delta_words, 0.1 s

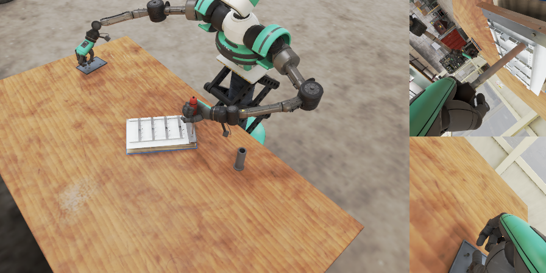R -586 1075 1477, -7 100 -5, -58 -8 -81, 1, tips 17 35 106, 18 59 108, 6 43 74, -10 40 66, -22 39 59. L -51 927 947, -93 11 -34, 33 -15 -93, 0, tips 35 -64 103, 20 -38 68, 5 -36 68, -9 -33 63, -22 -31 61. Base. Camera 1115, 4 74 67, 100 -6 0

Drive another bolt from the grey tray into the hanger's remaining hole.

R right 3 up 5 away 5 cw 8 open 1t500500500i500500500m500500500r500500500l500500499 L up 1 tipaway 0t499499499i501492489m499490492r500491491l501491487 B500500500
